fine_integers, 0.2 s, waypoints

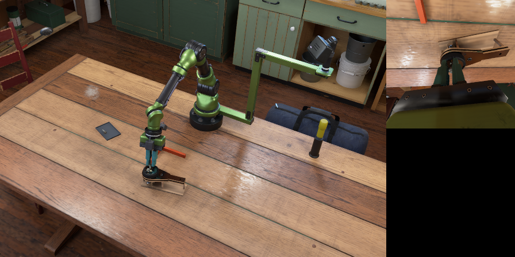R 477 -13 106, 29 8 -95, -24 97 1, 13. Camera 1486 705 1348, -67 -35 -65, -49 87 3
47712,-1312,10566,-3364,28190,714,1343

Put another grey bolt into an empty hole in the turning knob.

47716,-1223,10293,-3377,28272,707,2843
